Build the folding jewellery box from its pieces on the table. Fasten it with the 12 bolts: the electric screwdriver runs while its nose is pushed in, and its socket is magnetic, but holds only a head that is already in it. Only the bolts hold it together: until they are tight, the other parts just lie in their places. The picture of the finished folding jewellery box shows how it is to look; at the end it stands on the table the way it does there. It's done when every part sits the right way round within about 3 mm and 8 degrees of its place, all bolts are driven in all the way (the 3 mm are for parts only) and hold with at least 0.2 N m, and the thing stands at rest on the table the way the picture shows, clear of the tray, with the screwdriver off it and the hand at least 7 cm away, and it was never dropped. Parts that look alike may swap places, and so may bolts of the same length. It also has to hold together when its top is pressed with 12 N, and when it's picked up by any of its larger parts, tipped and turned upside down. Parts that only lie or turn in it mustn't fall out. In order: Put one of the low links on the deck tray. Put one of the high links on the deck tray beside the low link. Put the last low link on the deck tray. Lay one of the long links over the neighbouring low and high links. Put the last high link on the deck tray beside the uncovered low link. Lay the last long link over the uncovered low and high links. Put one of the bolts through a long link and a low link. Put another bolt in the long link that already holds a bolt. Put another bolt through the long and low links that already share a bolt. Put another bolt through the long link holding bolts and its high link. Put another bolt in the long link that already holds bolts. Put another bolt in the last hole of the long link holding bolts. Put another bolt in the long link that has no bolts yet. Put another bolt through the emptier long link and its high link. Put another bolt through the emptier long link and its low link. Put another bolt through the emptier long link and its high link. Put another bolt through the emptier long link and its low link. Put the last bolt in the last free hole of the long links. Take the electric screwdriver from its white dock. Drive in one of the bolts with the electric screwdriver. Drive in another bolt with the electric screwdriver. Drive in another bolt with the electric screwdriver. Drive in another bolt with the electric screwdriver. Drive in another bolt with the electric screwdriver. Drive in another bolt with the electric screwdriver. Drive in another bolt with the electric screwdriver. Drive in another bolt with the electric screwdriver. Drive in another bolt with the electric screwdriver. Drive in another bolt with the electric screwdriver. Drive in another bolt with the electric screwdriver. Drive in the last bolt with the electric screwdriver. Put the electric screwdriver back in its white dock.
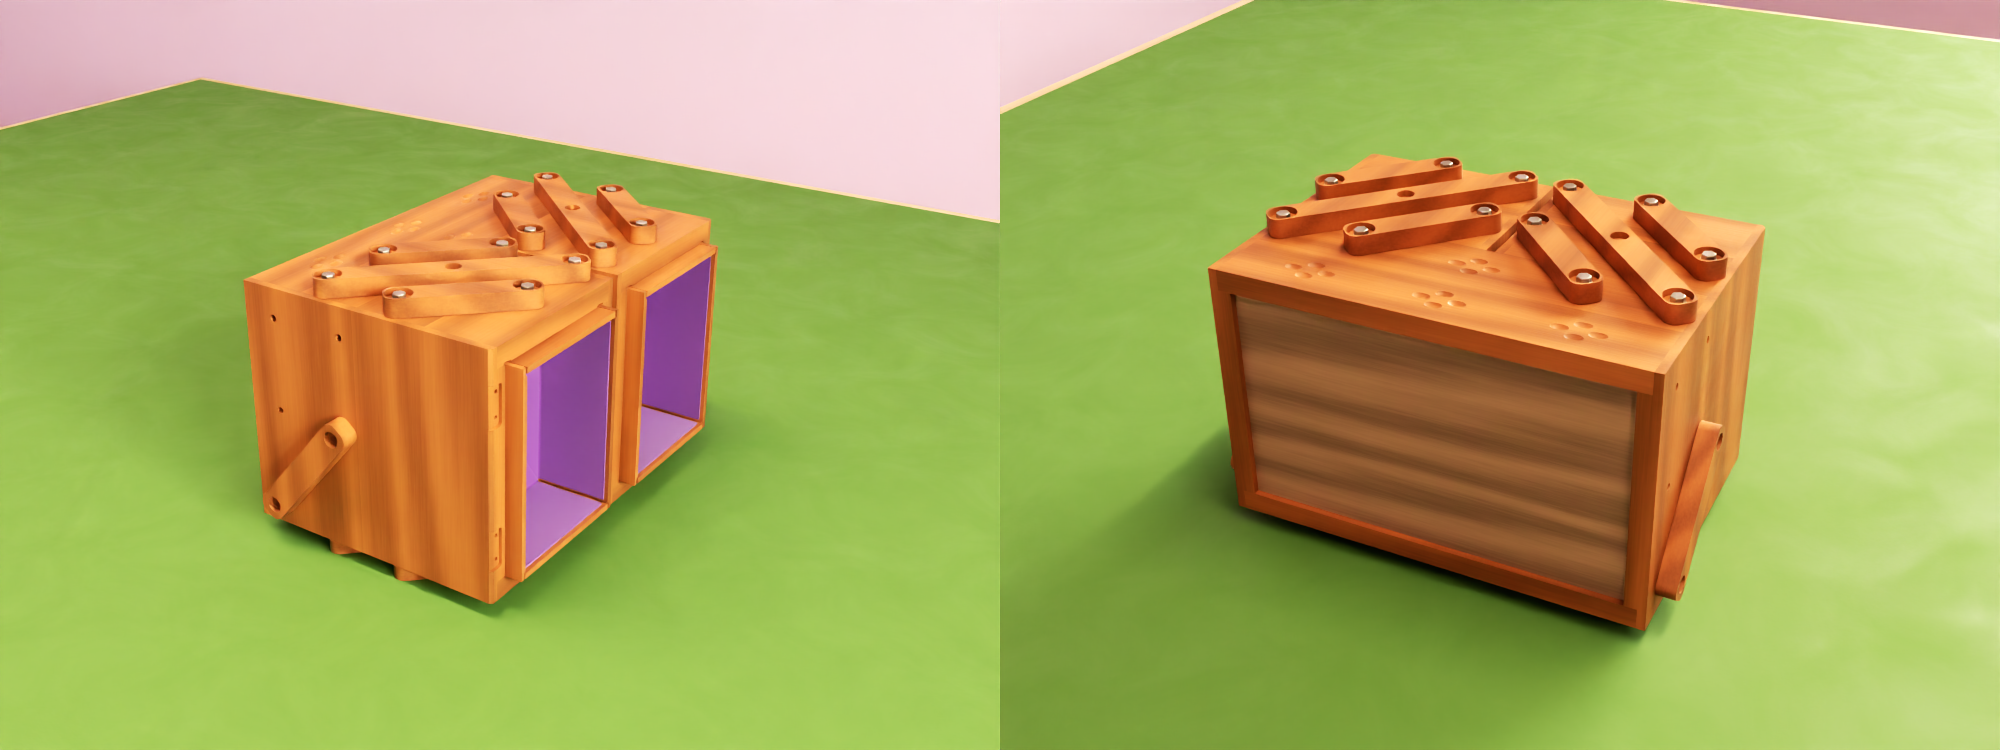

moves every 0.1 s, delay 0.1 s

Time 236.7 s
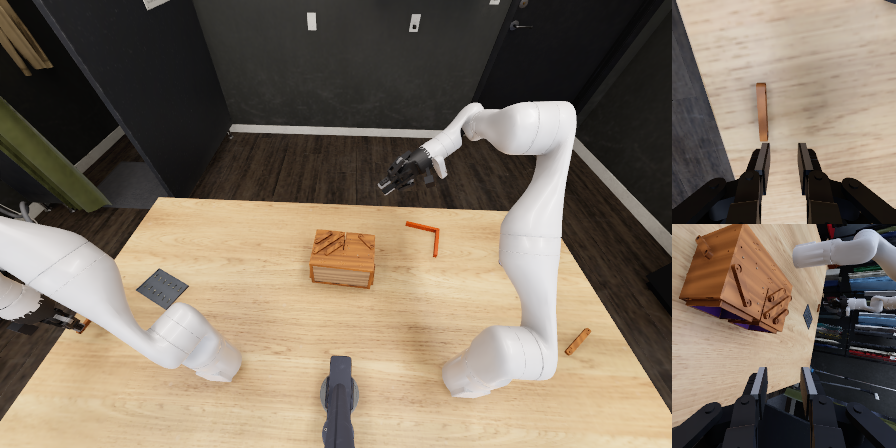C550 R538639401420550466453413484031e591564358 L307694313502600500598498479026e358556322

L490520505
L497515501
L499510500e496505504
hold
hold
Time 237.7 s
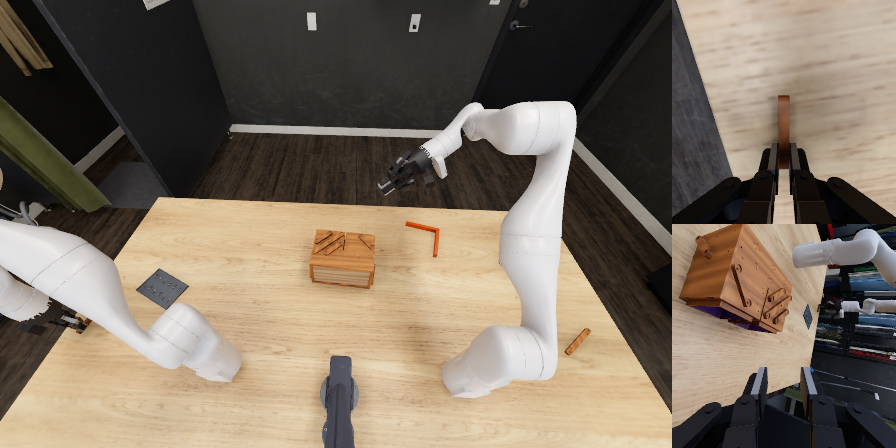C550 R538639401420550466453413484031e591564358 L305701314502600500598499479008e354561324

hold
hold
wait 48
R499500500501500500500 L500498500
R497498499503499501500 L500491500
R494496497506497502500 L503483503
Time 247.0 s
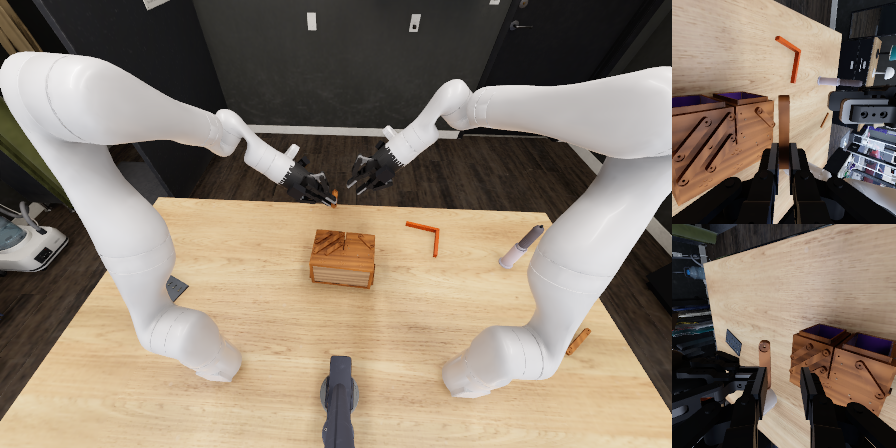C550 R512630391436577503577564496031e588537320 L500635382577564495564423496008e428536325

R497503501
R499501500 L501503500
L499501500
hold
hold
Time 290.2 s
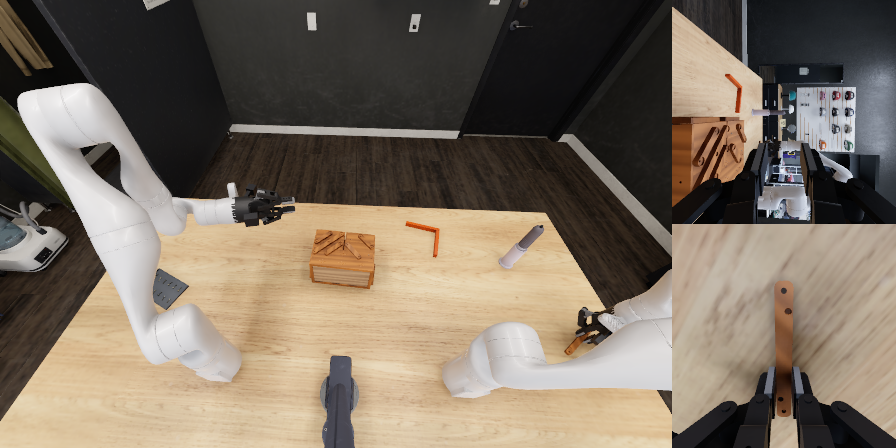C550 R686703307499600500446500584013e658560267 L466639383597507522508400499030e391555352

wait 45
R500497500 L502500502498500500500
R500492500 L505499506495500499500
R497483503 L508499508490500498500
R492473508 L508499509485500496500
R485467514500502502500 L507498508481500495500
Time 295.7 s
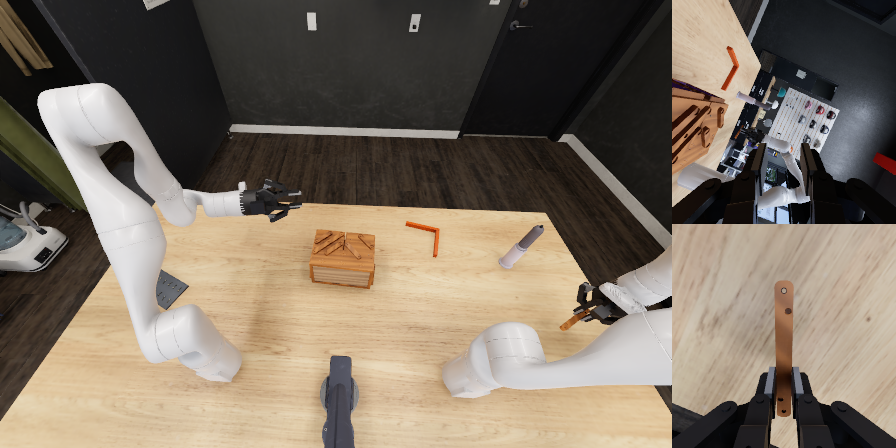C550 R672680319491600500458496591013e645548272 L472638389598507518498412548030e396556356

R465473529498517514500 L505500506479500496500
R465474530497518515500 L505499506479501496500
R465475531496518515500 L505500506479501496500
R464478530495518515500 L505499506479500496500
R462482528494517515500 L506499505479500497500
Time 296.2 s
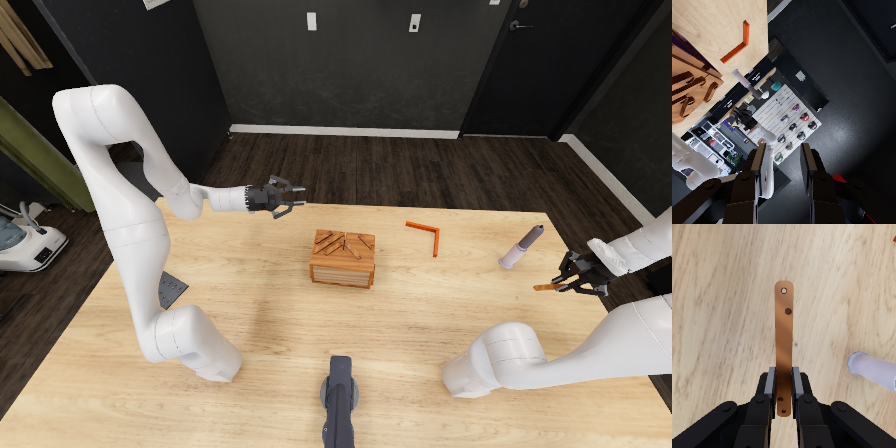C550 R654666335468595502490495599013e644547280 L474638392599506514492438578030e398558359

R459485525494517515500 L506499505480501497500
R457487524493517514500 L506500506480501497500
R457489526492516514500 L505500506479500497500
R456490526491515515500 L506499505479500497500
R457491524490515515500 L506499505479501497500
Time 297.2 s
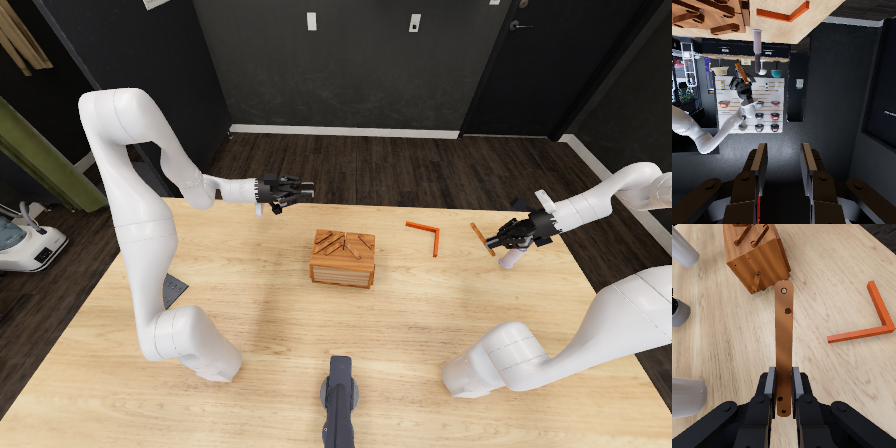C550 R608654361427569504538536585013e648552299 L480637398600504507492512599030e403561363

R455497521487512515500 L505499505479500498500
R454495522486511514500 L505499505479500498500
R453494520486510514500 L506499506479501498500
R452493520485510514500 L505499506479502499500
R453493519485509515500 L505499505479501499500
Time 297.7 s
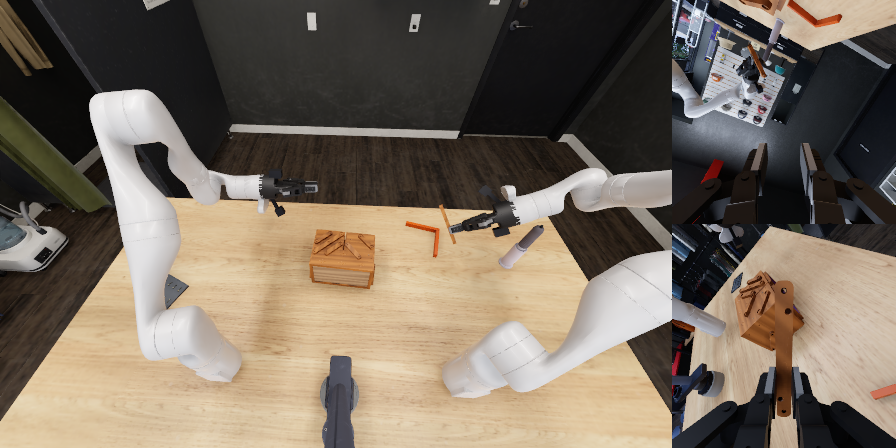C550 R583651372413549504540566564013e651559313 L483636401600503504495549587030e406563365

R452492518485508515500 L505499505479501499500
R452491517484508514500 L506499504479501499500e508504505
R452491517483507514500 L506499504479501499500
R453490516483506514500 L506499505479501499500
R453489515484505514500 L506500505479501499500
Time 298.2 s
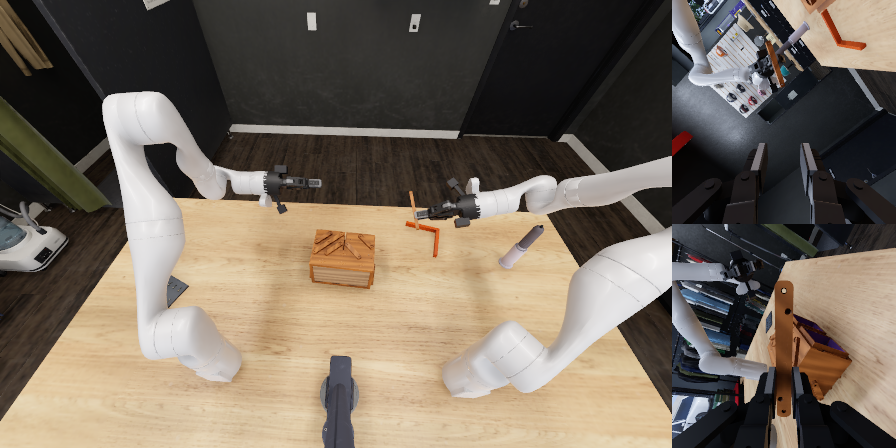C550 R558647382404526505526590535013e652568329 L486636403600503501497579561030e409564367

R453488513484504514500 L506499505479502499500
R453488510484503513500 L506500505478502499500
R453486509486502512500 L506500505478501500500
R453485508489502509500 L507500505478501500500
R454485508492501507500 L508499506479502500500
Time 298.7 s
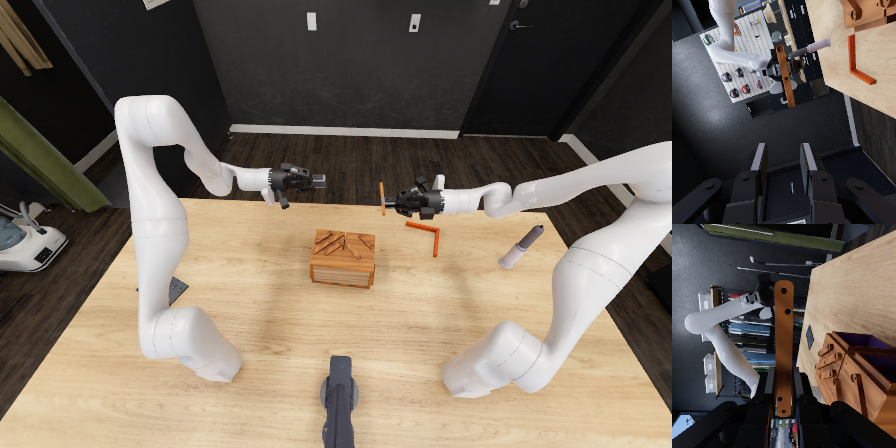C550 R533640388400505505505600507013e647578345 L490636406600502497499597525030e411566370

R458487507495501504500 L513499505482502500500
R464491505497501502500 L519499505487501500500
R473494503499501501500 L520499505492500500500
R480498501e495505508 L517499503
R489501500 L511499501
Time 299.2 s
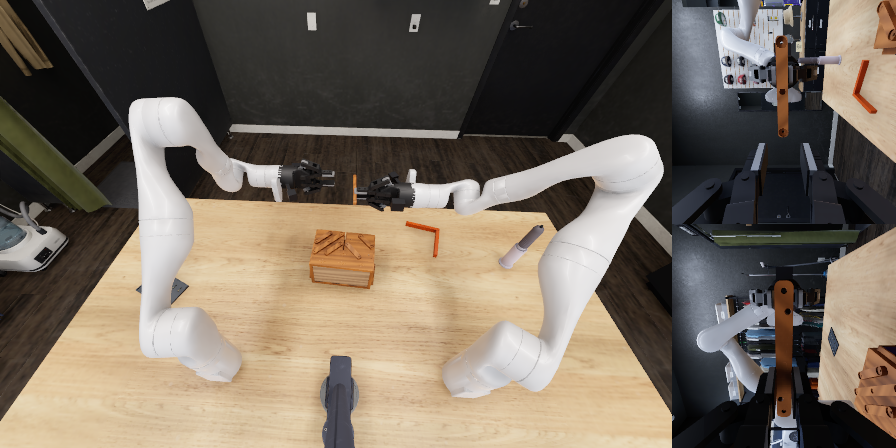C550 R514634391400500505500600500013e640581353 L498635408600501494499600500030e416568372

R495501499
hold
hold
hold
hold
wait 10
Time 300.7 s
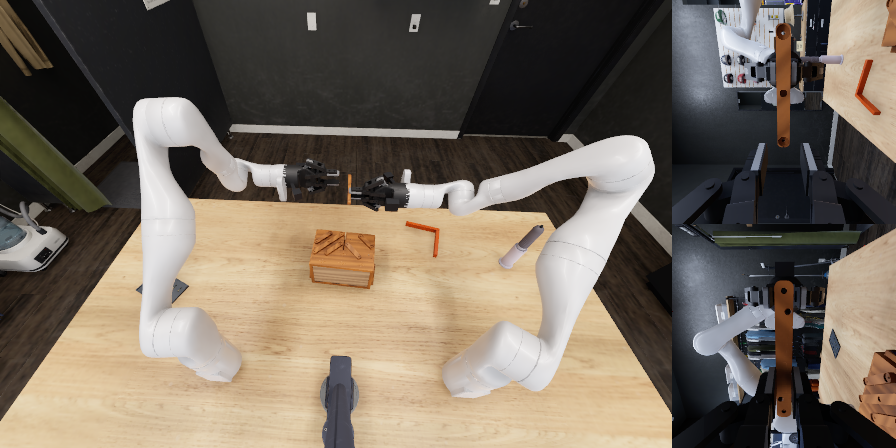C550 R512635391400500506500600500013e640581353 L499635408600501494499600500030e416568372

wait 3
L501500500500500500496
L506500500
L512499499
L516499498
L517499498
L515500497
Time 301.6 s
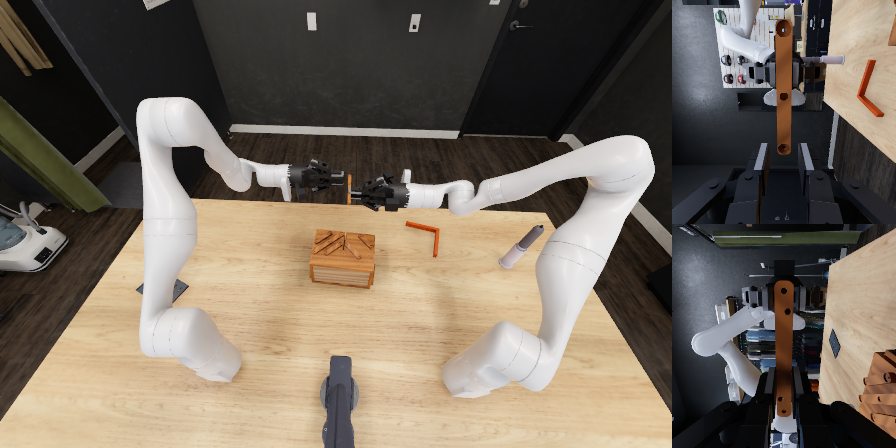C550 R512635391400500506500600500013e640581353 L504635408600501494499600500026e419568372

L510500497
L504501500
L502500500
hold
L500500500500500500473
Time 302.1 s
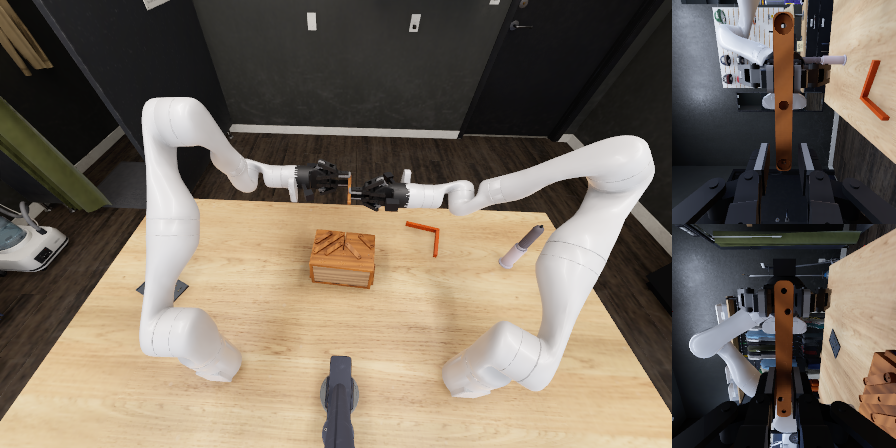C550 R512635391400500506500600500013e640581353 L508635407600500494500600500026e421568371

hold
hold
hold
hold
hold
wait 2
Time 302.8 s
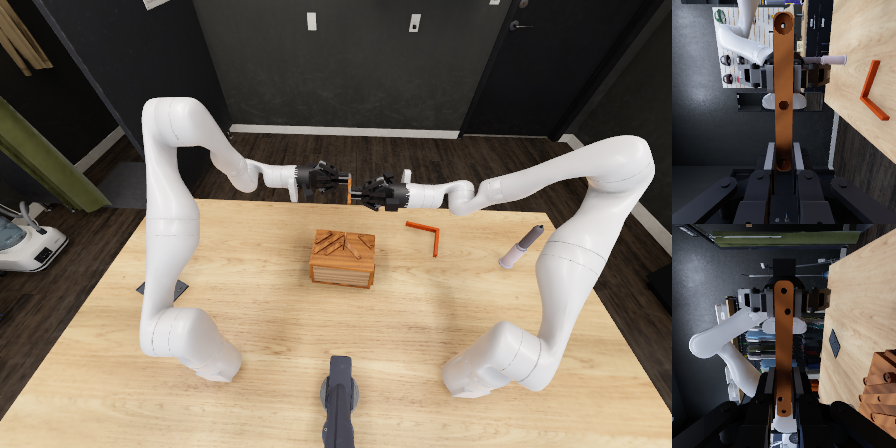C550 R512635391400500506500600500013e640581353 L508635407600501494499600500013e421568371

hold
hold
hold
hold
hold
R500500500500500500514
R500500500500500500511
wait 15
R504500501
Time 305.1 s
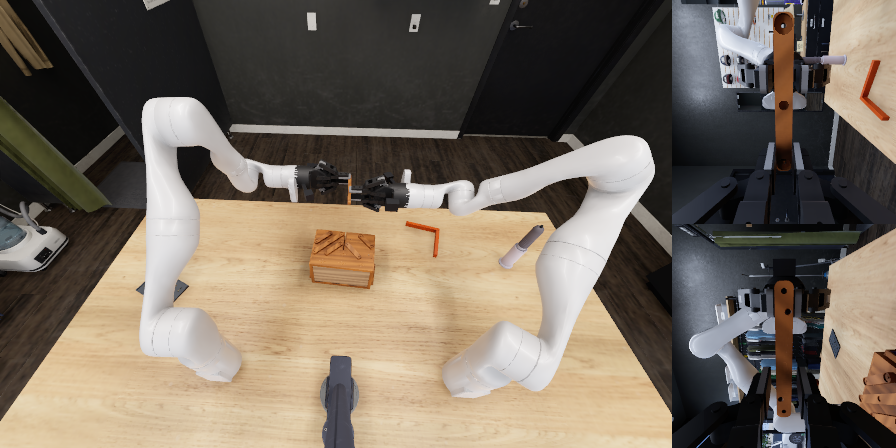C550 R512635391400500506500600500024e640581353 L508635407600500494500600500013e421568371

R508500502500501500540
R510500501500506500540e515503490
R509500498500511500540
R507500497500513500540e523508486
R502500498500512500526
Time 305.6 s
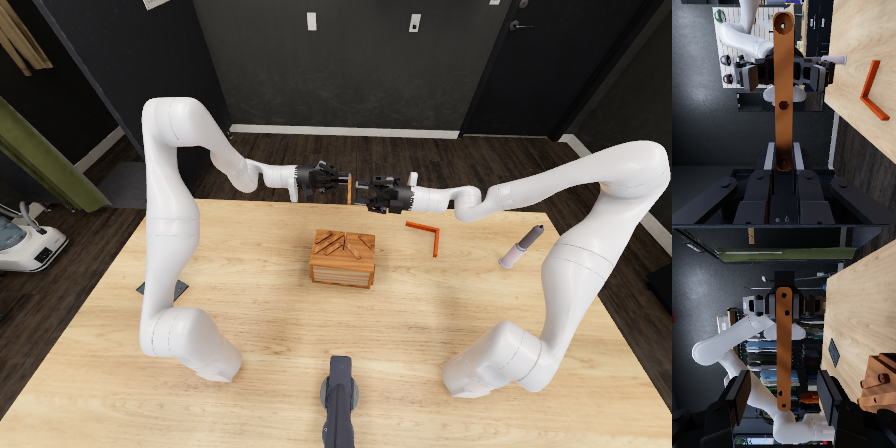C550 R517635391402500519500600500080e648583348 L508635407600500494500600500013e421568371

R498500498500510500500
R497500498500509500500 L500500500
R497500498500509500500e493495502
R496500498500509500500
R496500499500509500500e481486506
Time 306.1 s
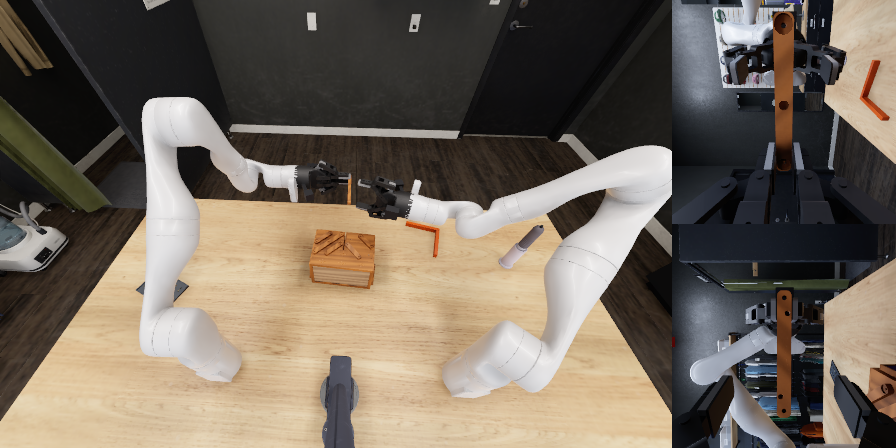C550 R515635390406500535500600500086e647582348 L508635407600500494500600500013e421568371

R496500499500510500500e474483509
R495500498500510500500e468482511
R497500499500508500500
R499500500
hold
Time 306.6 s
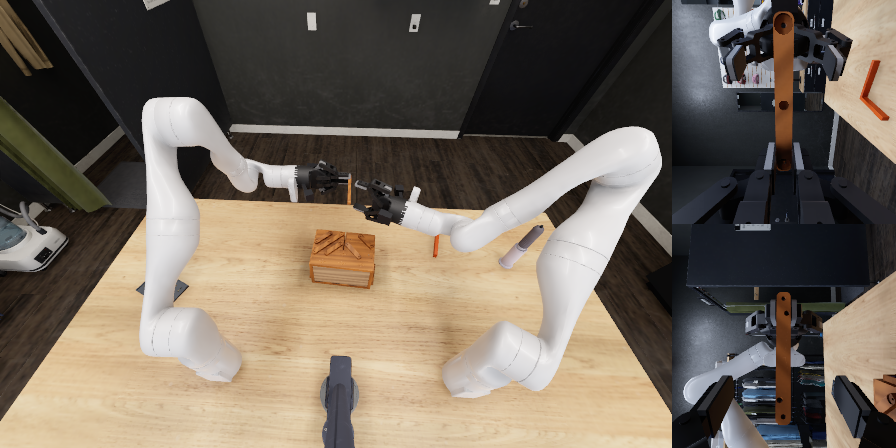C550 R514635390412500548500600500086e637576352 L508635407600500494500600500013e421568372

hold
hold
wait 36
L498504500
L497508500
L494513501
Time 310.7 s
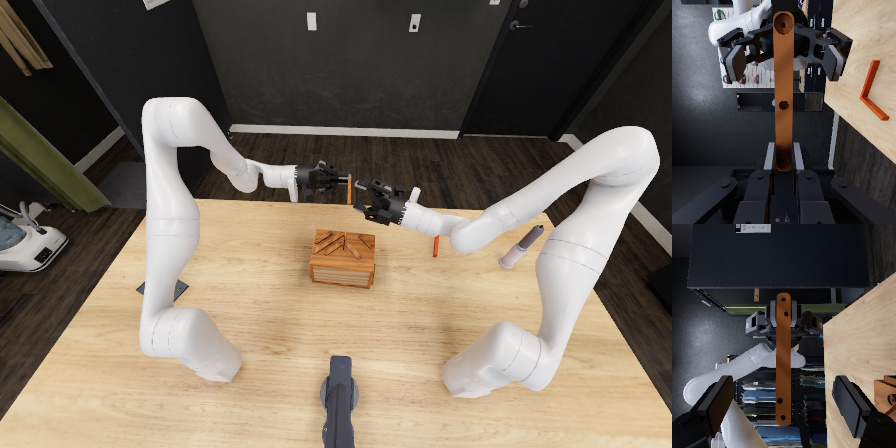C550 R514635390412500548500600500086e636576352 L508636407600501494499600500013e420569372

L494515500e500510508
L494514501
L496509500
hold
L499502501
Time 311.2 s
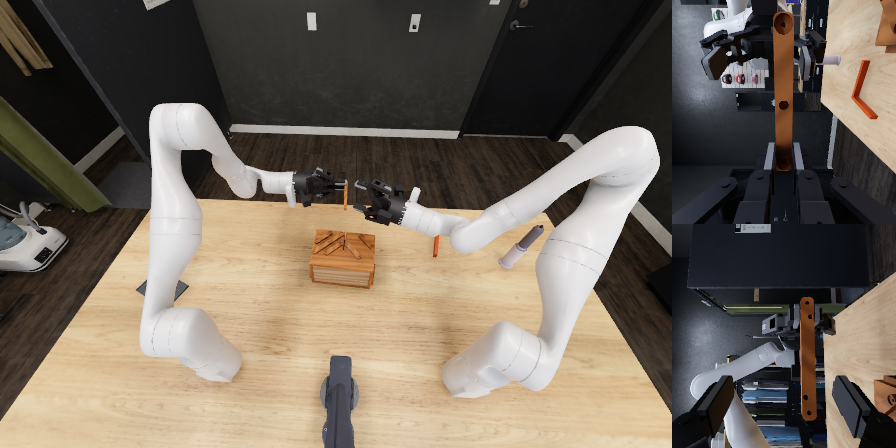C550 R514635390412500548500600500086e636576352 L505642408600500494500600500013e420573375

hold
hold
hold
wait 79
R501500499500501500465 L500498498502500501500
R504500498 L502495494507500502500
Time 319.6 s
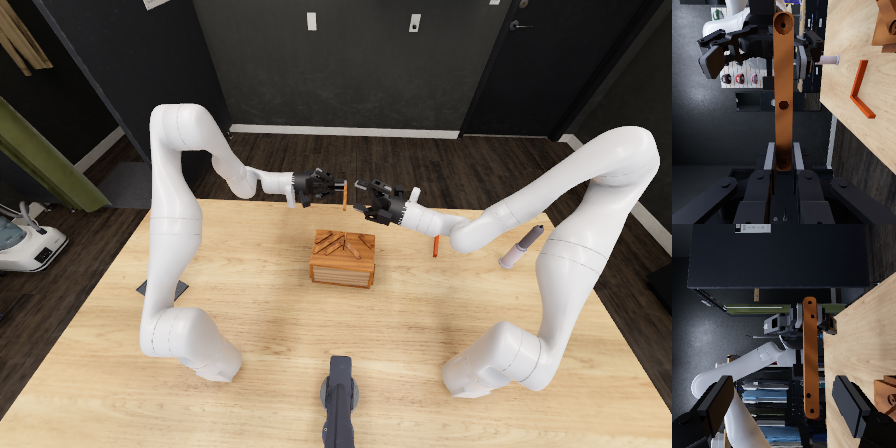C550 R514635390412500548500600500086e636576352 L505642408600501494499600500013e420572375

R509500495 L503493491514500503500
R516500493 L504493489521501505500
R521500492500500499500 L503494491525501506500
R527500494499499498500 L503495491527503506500
R530500495499499496500e525488464 L502497493527503507500
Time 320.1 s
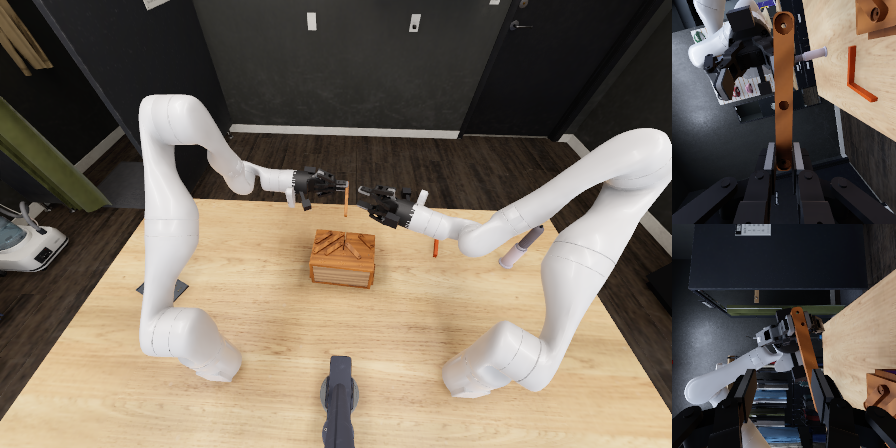C550 R521635387413501549501600500051e643573344 L507639403599510495492594534013e422563367

R531500496499500495500 L502497493527504507500
R529500496499500494500 L502497493527505507500
R527502498498499493500 L501498494527505507500
R523502498498499492500 L501498495527506507500
R521502498498499492500e498479466 L502498494527507506500
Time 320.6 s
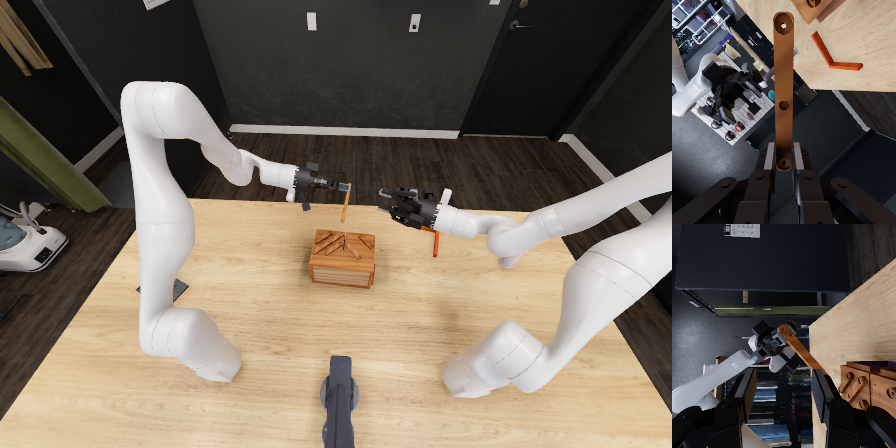C550 R537635384413511548511599497050e649563323 L508638400597524495488564576013e425554358

R519502499499499492500 L502498494526508506500
R519502499498500492500 L501499494526508507500
R517501498498500493500 L501499494526509507500
R518501499498499493500 L502500493526509507500
R518502499498499492500 L502500493525510507500
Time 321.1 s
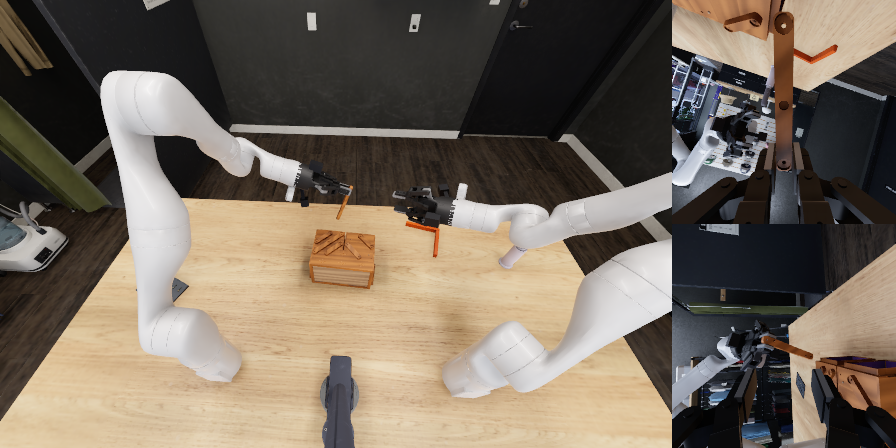C550 R547636383415524547525597494051e645552309 L508637397593537496497519598013e427547349

R518502499498499492500 L502500494525511507500e508489482
R518503497498499492500 L503500494525512507500
R520503498498499492500 L503500492524513507500
R520502498498499492500 L502500492524513507500
R523501499498499491500 L502500493524514507500
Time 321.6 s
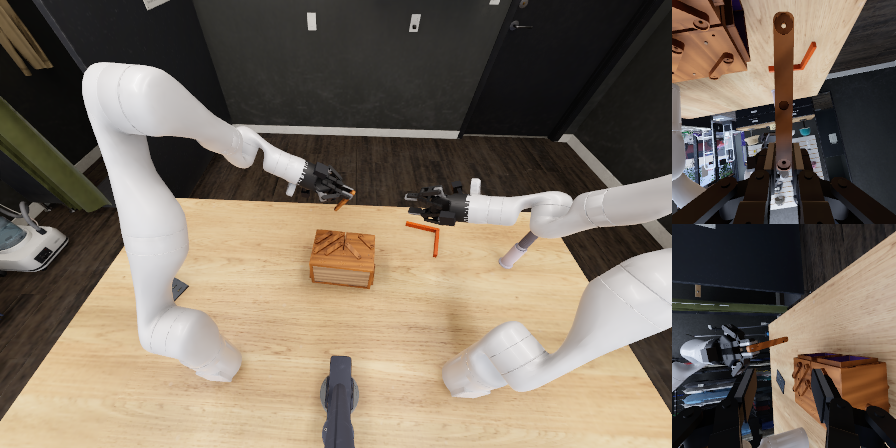C550 R557638382419538544539592491050e634543300 L510637393587550496519475595013e430542340

R525502497498498490500 L502500494523514506500
R527502498497498490500 L502501494522515507500
R528502498497498489500 L501502494522515507500
R529501498497498488500 L502503494522516507500
R531501497496498487500 L502503494522517507500
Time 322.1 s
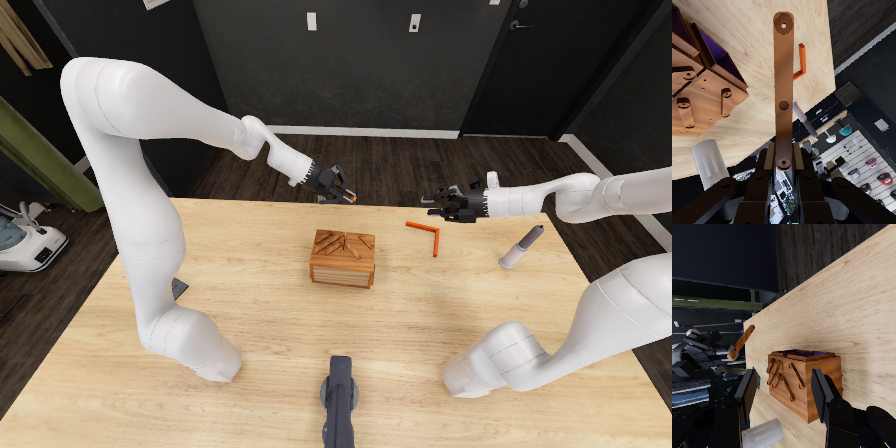C550 R571638381426555540555583489050e622537294 L511638389579561497547443568013e431539333

R534502497496497486500 L502503493521518507500
R535503498496497486500 L502503494520518507500
R537503499495497486500 L501504495520518507500
R537502498495496486500 L501505495519519507500
R539501498495496485500 L501505494519520507500
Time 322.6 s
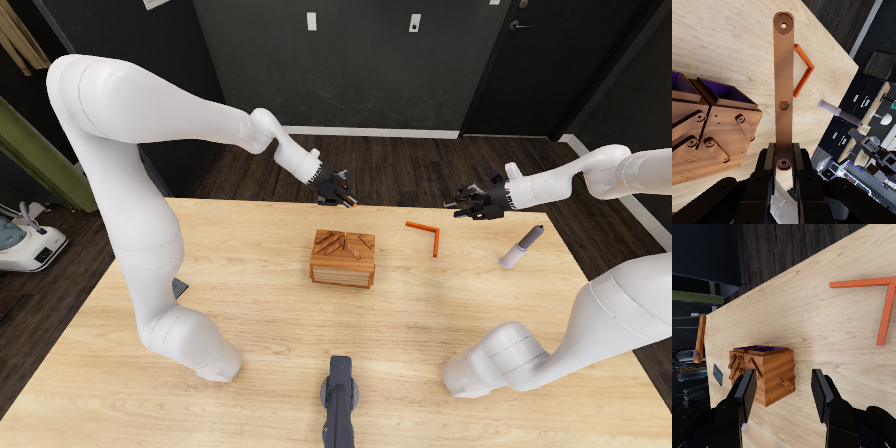C550 R590640379441574532574565486051e615535293 L511640386570572497570432523013e432537328

R539502497495496485500 L501504495518521507500
R538502496494496485500e500500504 L502504495518521507500
R538502496494496486500 L501505495517521507500
R539501497494496486500 L500505495516521507500
R539501497494496486500 L500505497516522507500
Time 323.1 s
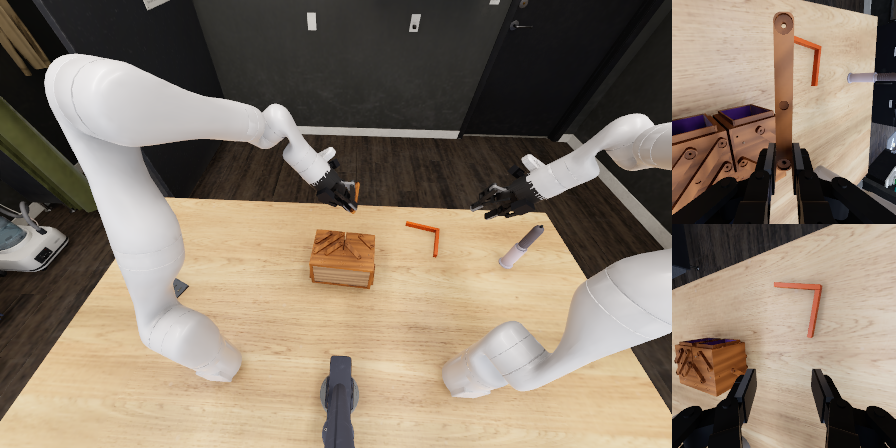C550 R611641377461589521589543486050e614535295 L512643383559580497577442472013e434537326

R539501497494495485500 L500506497515523507500
R539502496493495485500 L500507497514523508500
R540503495493495486500 L500508497514523508500
R539504495493496487500 L501507497514523507500
R539503496494496487500 L501507496513524507500
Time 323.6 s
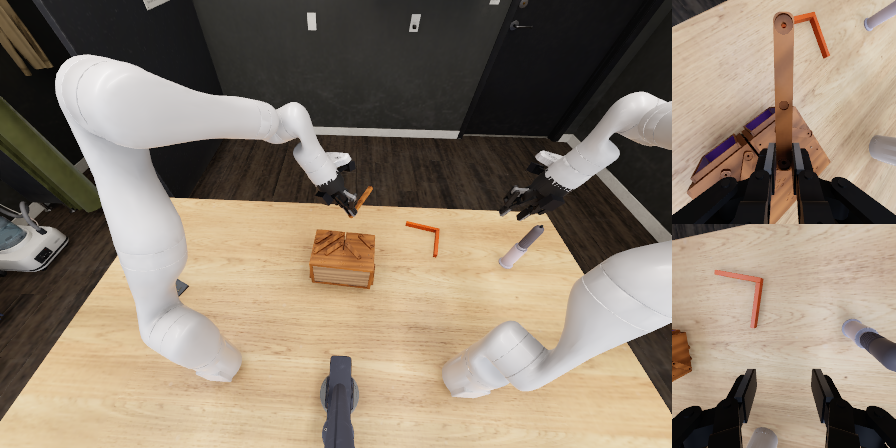C550 R633641374484598508598517490050e616536300 L512646382547588498561465429013e436537326

R538502498495496489500 L500507497512524507500
R537502499495497492500 L500507497511525508500
R532502499496498494500 L501508498510525508500
R526501498 L501507499510525508500
R518501498499499498500 L501507498509526508500
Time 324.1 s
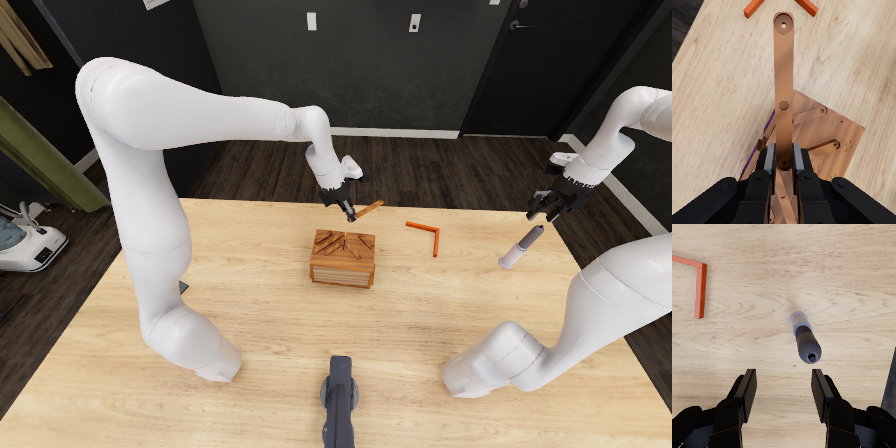C550 R652642373499600500600501494050e620538305 L512650380534594498525489404013e440539328

R513502497 L500506498508526507500
R506502499 L499507499507526507500
L500507498506526508500e512505504
L501506498506526508500
L499507498505526508500
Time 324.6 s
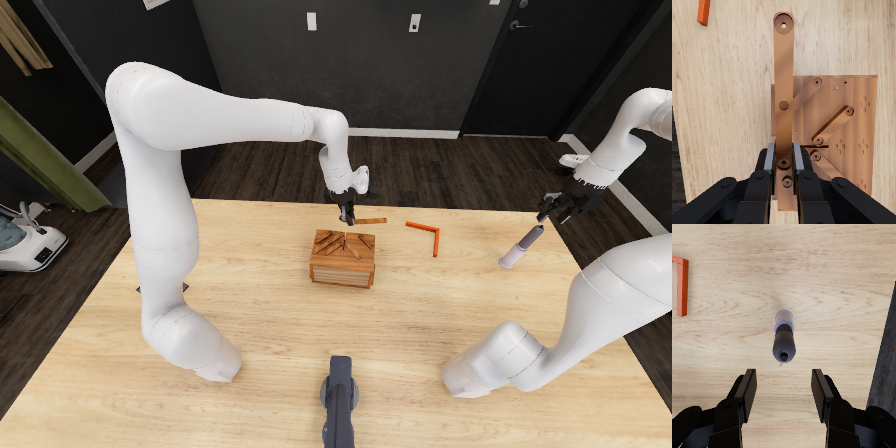C550 R656643372500600499600500495050e622539305 L512653379520598498477503403013e446541331

R500500500 L499507498505527508500
L500508498504527508500
L501509496503527508500
L500511497502527508500
L501515497501522507500
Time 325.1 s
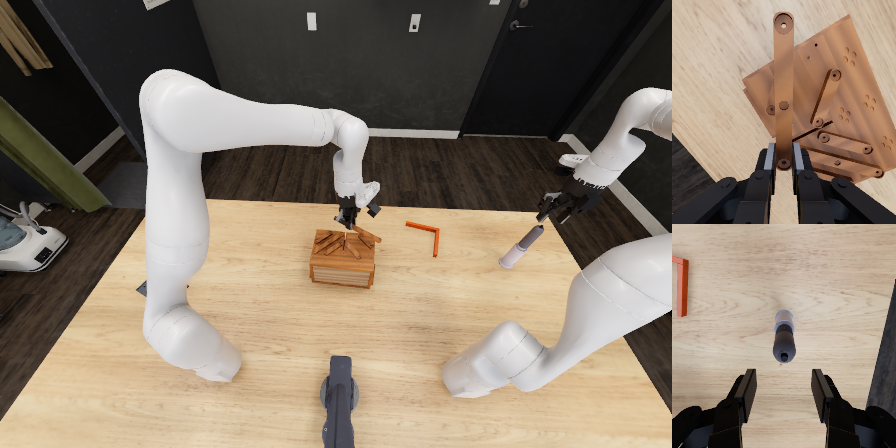C550 R656643372500600499600500495050e622539305 L512658378505600499432503427013e451545336

L501519498501514504500
L501518498500507502500
L500512499
L500507500
hold
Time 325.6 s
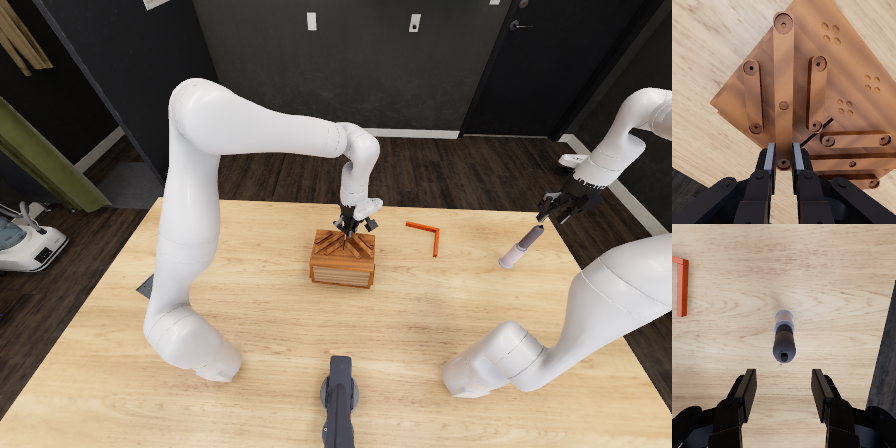C550 R656643372500600499600500495050e622539305 L512665377499600499420499441013e455548339

hold
hold
hold
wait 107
R497500500500500500472 L500499500
R492501499 L500496500
